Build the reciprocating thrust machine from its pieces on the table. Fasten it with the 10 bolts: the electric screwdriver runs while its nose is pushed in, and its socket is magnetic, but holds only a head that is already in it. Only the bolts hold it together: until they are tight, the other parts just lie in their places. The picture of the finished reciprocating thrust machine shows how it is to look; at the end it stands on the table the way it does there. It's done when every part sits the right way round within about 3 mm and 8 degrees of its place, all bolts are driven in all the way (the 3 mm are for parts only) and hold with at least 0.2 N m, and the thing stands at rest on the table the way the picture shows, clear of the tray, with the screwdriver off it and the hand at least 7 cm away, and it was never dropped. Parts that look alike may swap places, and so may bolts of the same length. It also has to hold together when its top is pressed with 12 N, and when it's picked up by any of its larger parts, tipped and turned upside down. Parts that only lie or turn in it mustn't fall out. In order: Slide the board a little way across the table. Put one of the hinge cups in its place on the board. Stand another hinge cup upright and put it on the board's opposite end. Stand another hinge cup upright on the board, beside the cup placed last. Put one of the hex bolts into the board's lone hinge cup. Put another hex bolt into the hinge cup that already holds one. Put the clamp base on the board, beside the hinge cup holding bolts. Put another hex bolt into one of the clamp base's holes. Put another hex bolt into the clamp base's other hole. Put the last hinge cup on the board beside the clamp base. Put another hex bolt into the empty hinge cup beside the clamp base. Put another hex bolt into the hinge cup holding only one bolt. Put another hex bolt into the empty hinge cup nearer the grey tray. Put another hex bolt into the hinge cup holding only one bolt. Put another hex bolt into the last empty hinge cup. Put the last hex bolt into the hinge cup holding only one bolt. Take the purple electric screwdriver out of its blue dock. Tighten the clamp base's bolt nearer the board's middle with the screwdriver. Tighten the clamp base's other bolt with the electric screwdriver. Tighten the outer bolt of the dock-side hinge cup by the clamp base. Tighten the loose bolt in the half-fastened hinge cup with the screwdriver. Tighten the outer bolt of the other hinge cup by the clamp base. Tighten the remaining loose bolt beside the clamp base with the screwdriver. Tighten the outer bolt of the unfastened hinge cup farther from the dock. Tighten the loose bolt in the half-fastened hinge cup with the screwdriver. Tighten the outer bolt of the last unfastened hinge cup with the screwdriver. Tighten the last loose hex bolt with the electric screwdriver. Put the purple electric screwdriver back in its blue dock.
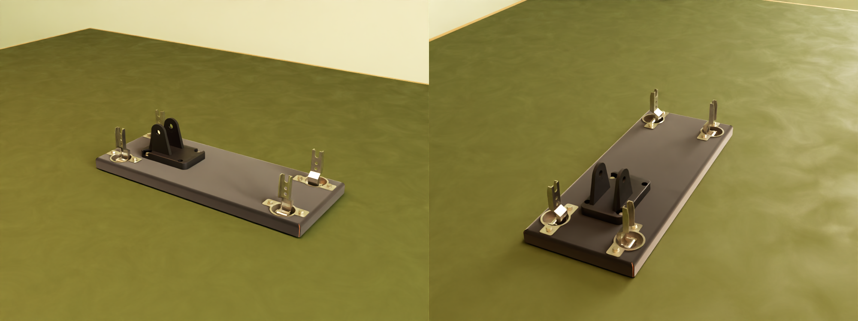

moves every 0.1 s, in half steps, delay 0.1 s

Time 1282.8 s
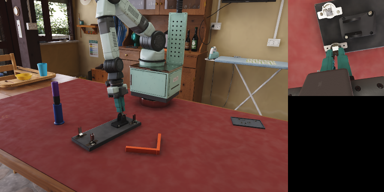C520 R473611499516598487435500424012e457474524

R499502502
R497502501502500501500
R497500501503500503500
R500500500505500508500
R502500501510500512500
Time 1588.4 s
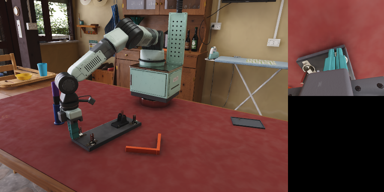C520 R430617445504600503434500575004e483515485

R499502502505500493500
R498502506507500494500
R498502506507500494500
R499502504507500494500
R499502502507500492500
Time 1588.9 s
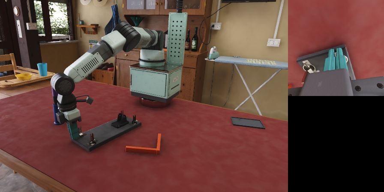C520 R430617446509599507434500575004e480519486

R503502499507500492500
R503504499508500490500
R500504500508500490500
R499504502507500492500
R499504502507500494500
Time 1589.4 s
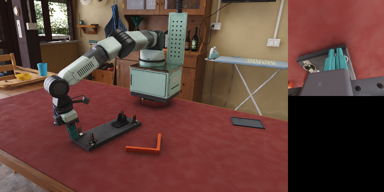C520 R430618445517597514434500575004e474527488

R498504499
R498506499
R498508499
hold
R500500500
